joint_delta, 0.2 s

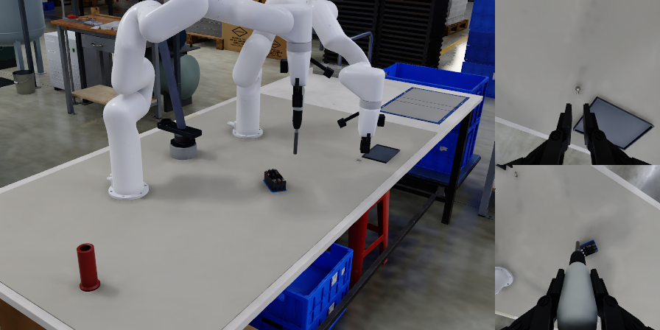R joints 21 12 28 93 -6 74 23, 443 55 295, 3 2 -100, 44 -90 0, 36. L joints -24 22 22 120 -12 40 -145, 562 360 63, 0 0 -100, -50 87 0, 16. Camera 1234 -1352 788, -52 75 -41, 82 58 2

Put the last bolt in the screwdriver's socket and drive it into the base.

R500500500498500502500464 L501505498501497495502497
